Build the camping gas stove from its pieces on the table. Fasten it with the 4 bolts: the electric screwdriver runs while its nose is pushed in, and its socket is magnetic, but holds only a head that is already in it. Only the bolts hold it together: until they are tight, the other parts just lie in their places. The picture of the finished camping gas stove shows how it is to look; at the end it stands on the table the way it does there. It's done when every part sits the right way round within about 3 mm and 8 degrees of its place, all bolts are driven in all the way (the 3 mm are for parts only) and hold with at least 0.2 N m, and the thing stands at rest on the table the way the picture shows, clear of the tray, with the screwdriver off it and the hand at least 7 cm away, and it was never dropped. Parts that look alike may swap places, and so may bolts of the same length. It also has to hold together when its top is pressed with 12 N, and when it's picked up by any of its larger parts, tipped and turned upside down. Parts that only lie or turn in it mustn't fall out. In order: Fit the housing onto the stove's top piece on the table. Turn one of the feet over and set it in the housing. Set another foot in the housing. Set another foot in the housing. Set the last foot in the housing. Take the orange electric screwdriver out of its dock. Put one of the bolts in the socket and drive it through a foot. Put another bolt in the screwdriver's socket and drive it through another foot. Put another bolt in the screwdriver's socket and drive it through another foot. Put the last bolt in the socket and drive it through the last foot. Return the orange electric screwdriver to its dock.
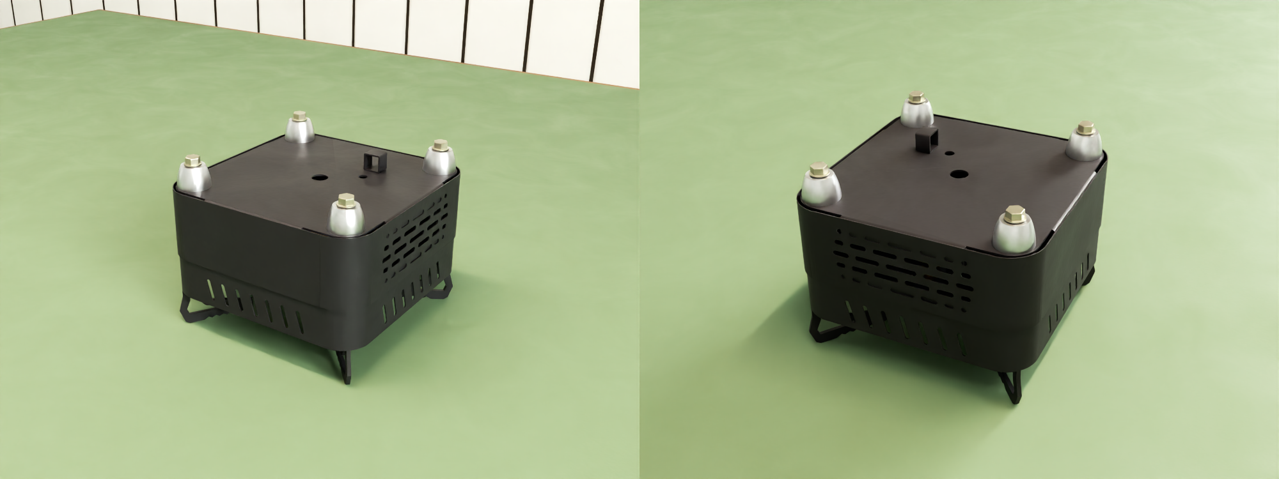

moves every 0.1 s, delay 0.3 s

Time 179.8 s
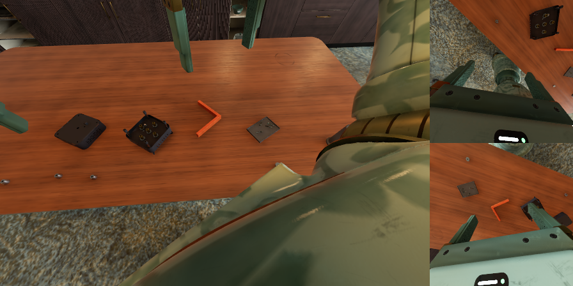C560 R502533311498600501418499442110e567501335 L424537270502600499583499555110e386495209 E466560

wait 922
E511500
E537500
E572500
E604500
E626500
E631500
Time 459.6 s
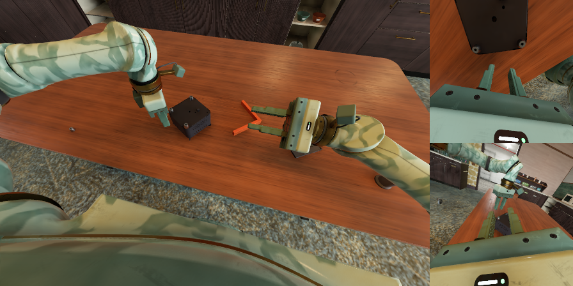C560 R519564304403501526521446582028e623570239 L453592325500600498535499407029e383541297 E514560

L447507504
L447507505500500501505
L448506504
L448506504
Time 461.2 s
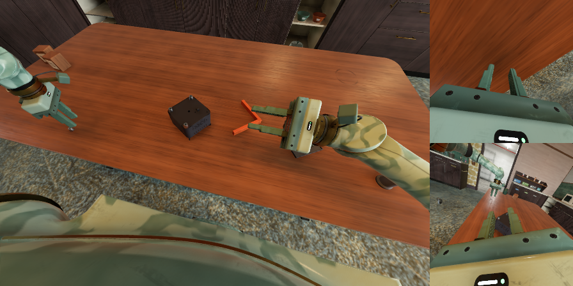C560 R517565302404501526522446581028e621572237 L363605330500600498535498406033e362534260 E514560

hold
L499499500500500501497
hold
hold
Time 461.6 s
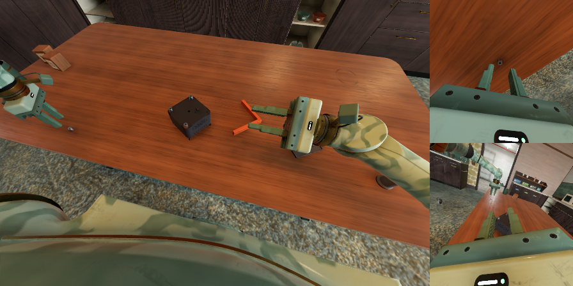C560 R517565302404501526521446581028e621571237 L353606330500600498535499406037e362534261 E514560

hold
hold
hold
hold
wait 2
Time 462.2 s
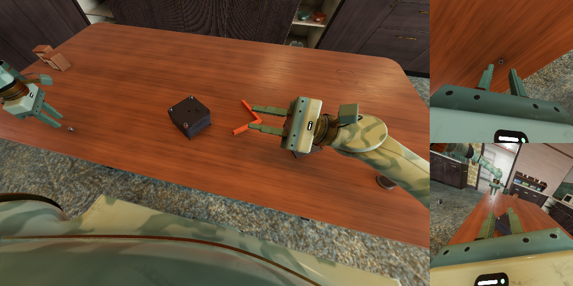C560 R517565302404501526522446581028e621572237 L352606331499600498535499406034e362534261 E514560

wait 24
L500502499500500500496
L500509500
L500516500500500500496
L500522500
L500524499
L500520500
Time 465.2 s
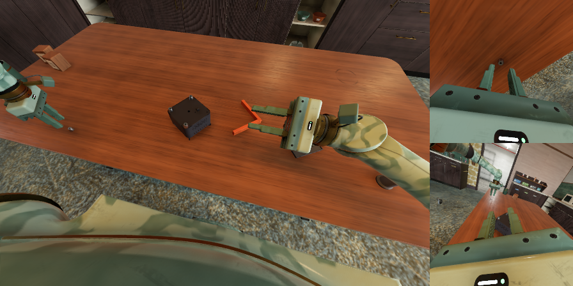C560 R517565302404501526522446581028e621572237 L352610331499600498535499406026e362535262 E514560

L500514500
L500507500
hold
hold
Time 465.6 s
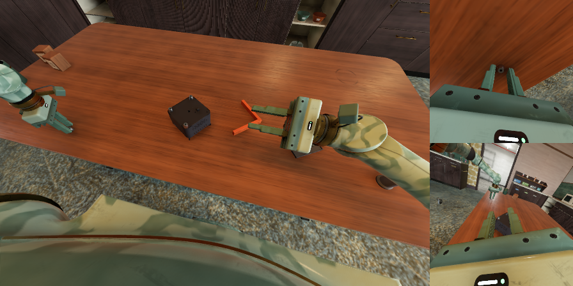C560 R517565302404501526521446581028e621572237 L352618331499600498535499406026e363537264 E514560

L500499499500500500487
hold
hold
hold
hold
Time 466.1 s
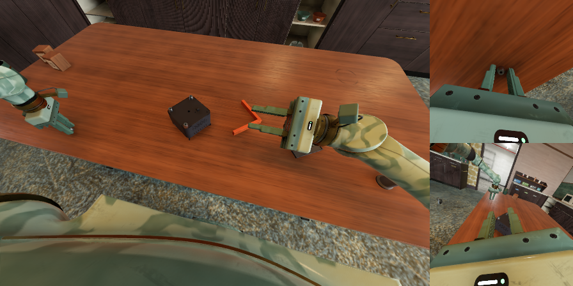C560 R517565302404501526521446581028e621572237 L352619331499600498535499406017e363537265 E514560

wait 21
L500495500
L501488501
L508480501
L520475500
L533476500
L544481501500501500500
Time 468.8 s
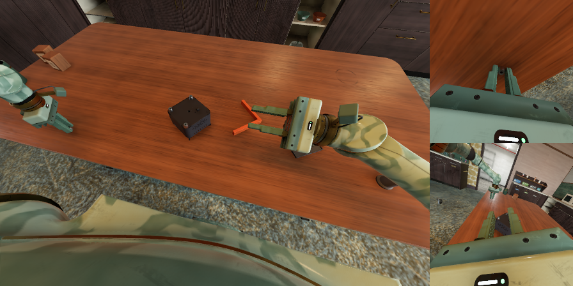C560 R517565302404501526521446581028e621572237 L353616331499600498535499406017e362536263 E514560

L550486502
L553488503500502499500
L553488502
L552488501499501499500
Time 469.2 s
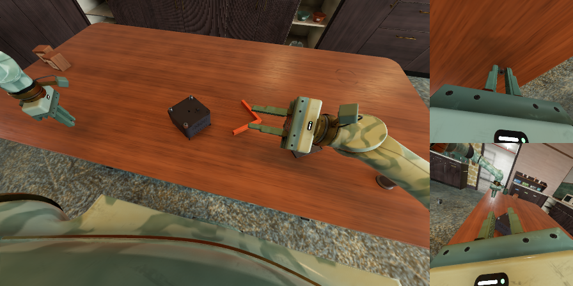C560 R517565302404501526521446581028e621572237 L365608331498600499535500406017e362534261 E514560

L551488501499501499500
L551489501499502500500
L551490501500502500500e509505522
L551490502
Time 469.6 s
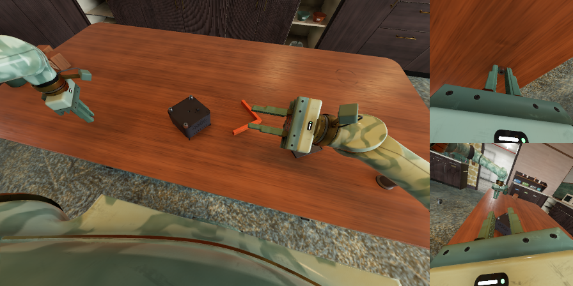C560 R517565302404501526521446581028e621572237 L386602332498600499533499406017e363535265 E514560

L550488503500501499500e513505528
L550490503
L550488504500502500500
L551488502
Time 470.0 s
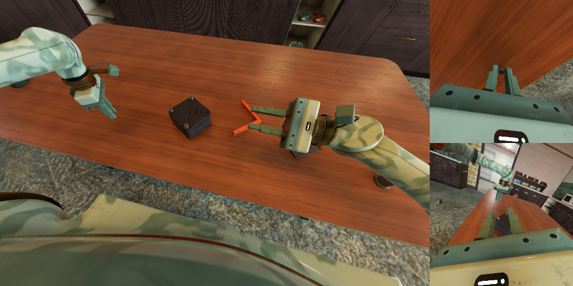C560 R519564304403501526521446581028e622571238 L412597335498600499531499405017e370539279 E514560

L551489502
L552491503500501499500
L553492502500502499500
L554493500
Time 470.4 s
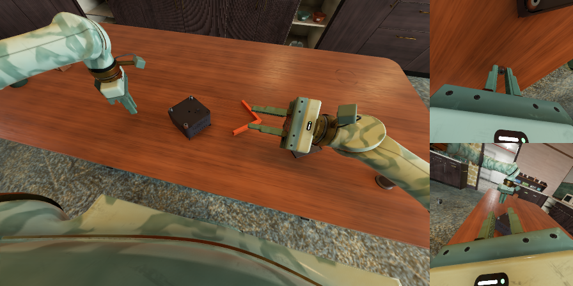C560 R517565302404501526521446581028e620572236 L431593335498600499529499404017e377542291 E514560

L553495499500501500500
L552497500500502500500
L552499501
L552500503500501499500
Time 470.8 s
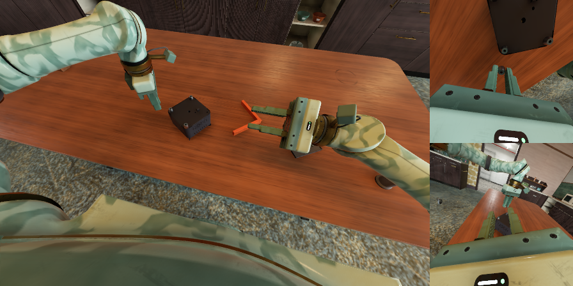C560 R517565302404501526522446581028e621572237 L454590336498600499527499404017e392542305 E514560

L549502503500501499500
L547504502501502499500
L538504501
L526503501
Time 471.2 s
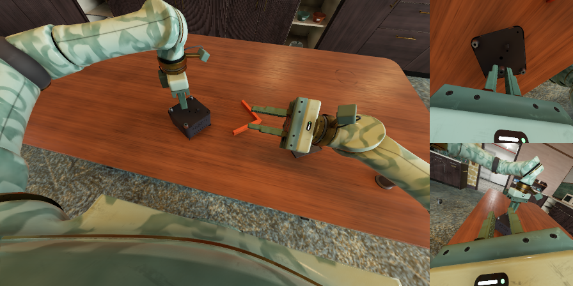C560 R517565302404501526522446581028e621572237 L476590337498600498525498403017e410542315 E514560

L515502501
hold
hold
hold
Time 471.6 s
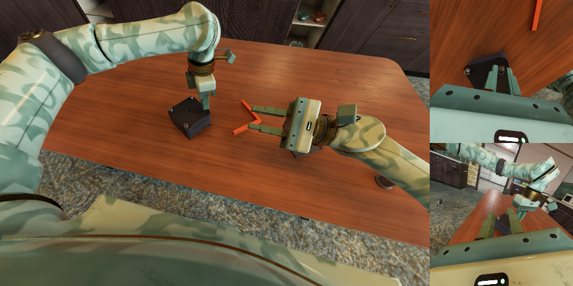C560 R517565302404501526522446581028e620572237 L490592337498600499524499403017e421542318 E514560

hold
hold
hold
hold
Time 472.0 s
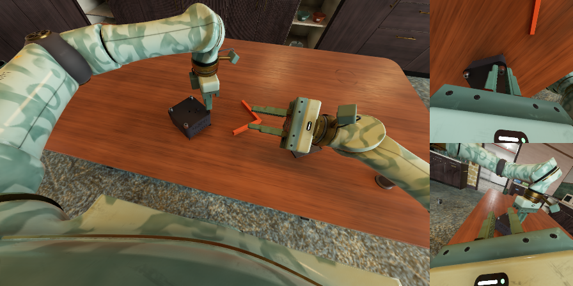C560 R517565303404501526522446581028e621572237 L491592338499600499524499403017e421543319 E514560

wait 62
L500500500
L499506499
L498512499
L497515499
L498514499
L499510498
L499506499
